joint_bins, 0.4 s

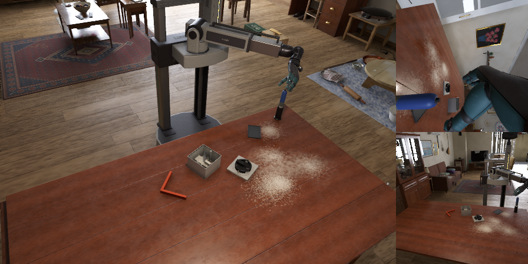R joints -41 87 161 -64 -90 49, 645 270 1017, 2 -68 -73, 94 -24 25, 93, tips 15 -10 122, 21 104 119, 4 105 123, -12 106 119, -29 101 99. Torso joints 678. Base. Camera 1667 -894 1919, -65 38 -66, 47 88 3

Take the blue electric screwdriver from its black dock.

118 115 146 111 121 87 255 128 128 128 128 128 128 128 128 128 128 128 128 128 128 128 128 128 128 128
